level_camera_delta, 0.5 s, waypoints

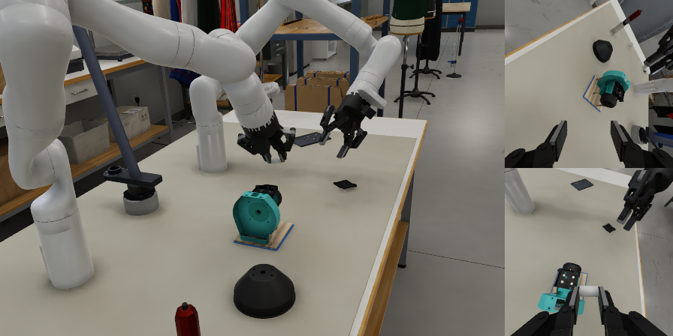R 28 367 933, 25 81 52, 96 -14 -24, 26. L 195 418 1101, -54 69 -49, -75 -65 -10, 60. Camera 605, -2 39 92, 100 6 0

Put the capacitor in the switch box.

R481539521451517533491 L544573576547493456501
